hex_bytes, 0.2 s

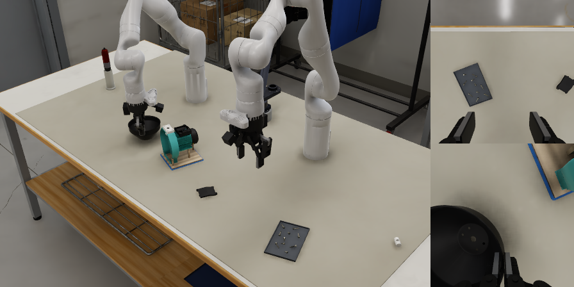R -324 1017 1690, 0 99 14, 1 14 -99, 4. L 65 814 1183, 0 100 0, -70 0 71, 63. Camera 1095, -2 54 84, 100 4 0

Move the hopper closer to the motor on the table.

7FE80682583D800800FFF800800800800800800427
